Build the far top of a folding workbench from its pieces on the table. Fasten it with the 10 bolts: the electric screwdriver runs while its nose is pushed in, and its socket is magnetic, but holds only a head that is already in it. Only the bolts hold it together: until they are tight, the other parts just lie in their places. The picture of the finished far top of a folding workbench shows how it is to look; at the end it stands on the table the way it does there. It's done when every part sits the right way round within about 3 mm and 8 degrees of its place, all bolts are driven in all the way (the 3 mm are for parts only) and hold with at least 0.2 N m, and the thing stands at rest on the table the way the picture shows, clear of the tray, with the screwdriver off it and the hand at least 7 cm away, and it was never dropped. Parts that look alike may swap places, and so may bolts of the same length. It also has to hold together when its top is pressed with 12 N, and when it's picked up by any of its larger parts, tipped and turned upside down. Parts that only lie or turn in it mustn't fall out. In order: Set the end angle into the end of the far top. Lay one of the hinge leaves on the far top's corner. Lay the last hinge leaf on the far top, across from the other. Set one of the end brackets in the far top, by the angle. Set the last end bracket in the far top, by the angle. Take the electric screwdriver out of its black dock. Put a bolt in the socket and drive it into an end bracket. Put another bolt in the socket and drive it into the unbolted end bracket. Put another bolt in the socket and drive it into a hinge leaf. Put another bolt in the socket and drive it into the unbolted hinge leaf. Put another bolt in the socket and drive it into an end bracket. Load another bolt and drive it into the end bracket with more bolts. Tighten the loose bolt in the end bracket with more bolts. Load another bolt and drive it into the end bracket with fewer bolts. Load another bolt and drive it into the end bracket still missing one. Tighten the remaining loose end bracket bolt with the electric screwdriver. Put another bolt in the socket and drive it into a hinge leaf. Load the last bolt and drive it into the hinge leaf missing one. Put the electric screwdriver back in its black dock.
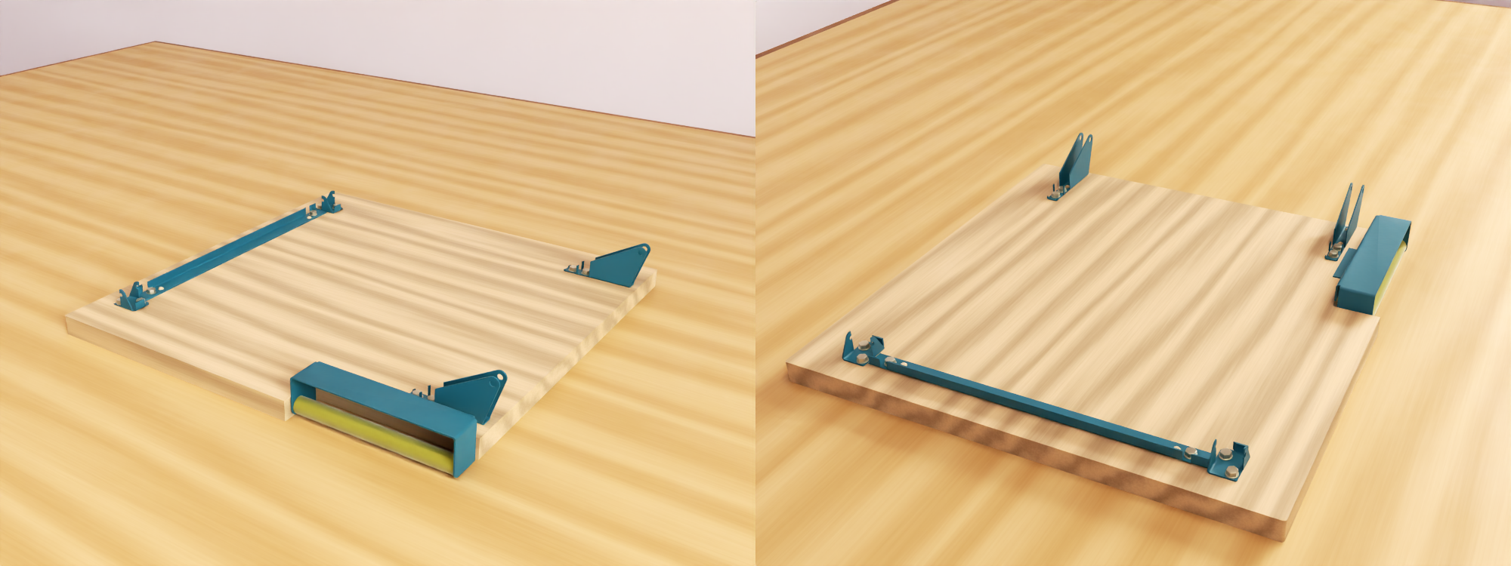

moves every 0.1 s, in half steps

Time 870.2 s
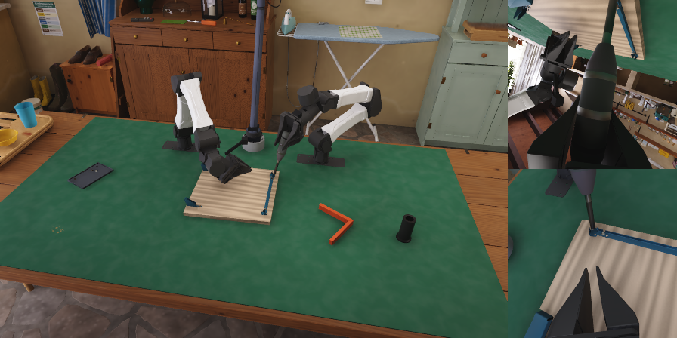C535 R498711553569568524535498406012 L522690551434537435574517435035

hold
L494484493
hold
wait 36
L492484493495498503500
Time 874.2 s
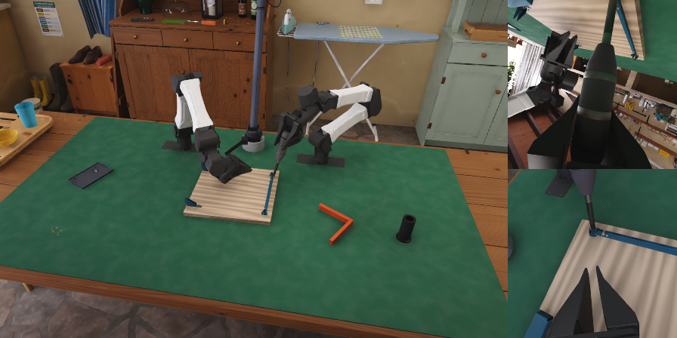C535 R498711553569568524535498406012 L522690551434537435574517435035

L482486494498496492500
L474488493498494482500
L466488493499496476500
L464490494497498476500
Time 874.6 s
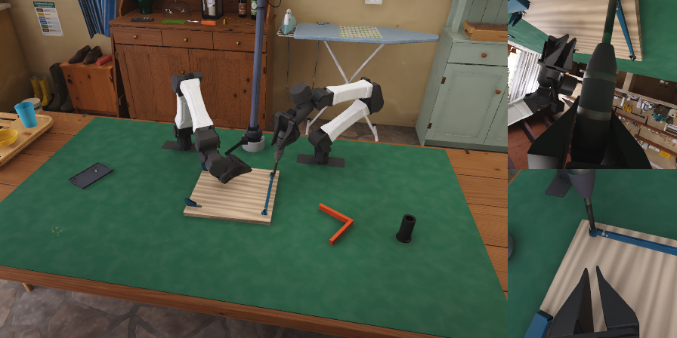C535 R498711553569568524535498406012 L519690551439543434576510436035

L468490495498498482500
L477492497497496488500
L485494497499496494500
L493496497
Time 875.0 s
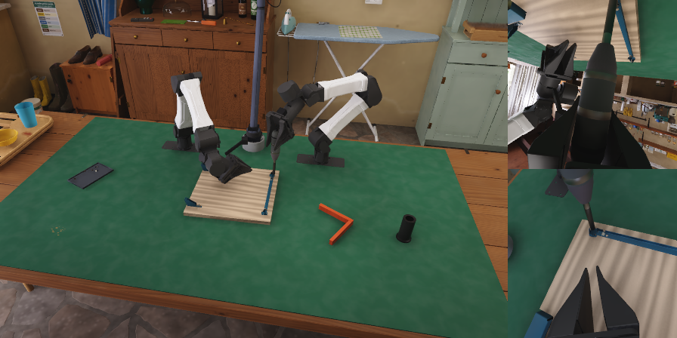C535 R498711553569568524535498406012 L515690551444549433577502437035

hold
L496496499
hold
L497496497500498502500
hold
L496496499
hold
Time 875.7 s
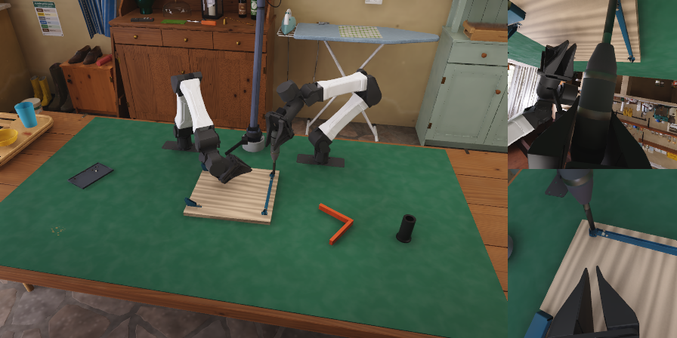C535 R498711553569568524535498406012 L515690551445549433577501437035

hold
hold
hold
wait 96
R502506502498498502500 L500502500502500500500
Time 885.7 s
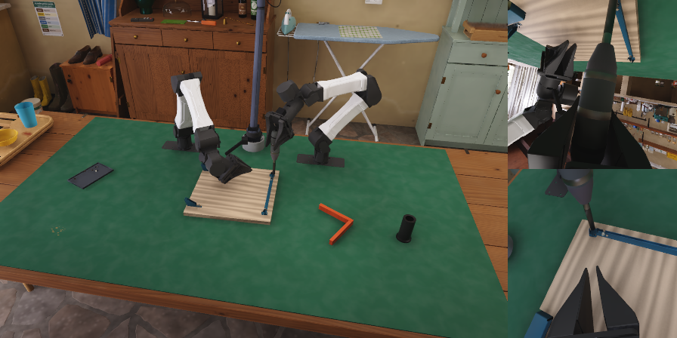C535 R498711553569569524535498406012 L515690550445549433578501437035

R504506509495490507500 L507518503507502492500
R505506523488476513500 L516536509511504483500
R506506544482456520500 L528558516515506474500
R500510557477442527500 L540576526519506465500
